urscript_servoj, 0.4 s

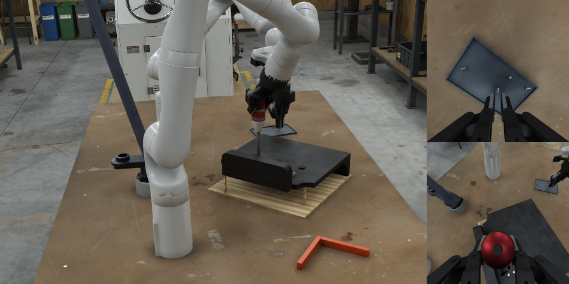R joints 19 13 3 110 -37 70 -61, 315 -73 273, -28 51 -82, 88 47 0, 37. L joints -51 63 -72 113 69 64 167, 454 394 44, 0 0 -100, 64 77 0, 10. Camera 100 -1606 814, 5 92 -38, 100 -7 -4
servoj([0.3323, 0.2190, 0.0555, 1.9279, -0.6513, 1.2302, -1.0571]) # right
rq_move(144) # right
servoj([-0.8911, 1.0910, -1.2490, 1.9776, 1.2123, 1.1133, 2.9133]) # left
rq_move(225) # left

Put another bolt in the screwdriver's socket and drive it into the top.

servoj([0.3275, 0.2216, 0.0576, 1.9294, -0.6512, 1.2306, -1.0489]) # right
rq_move(173) # right
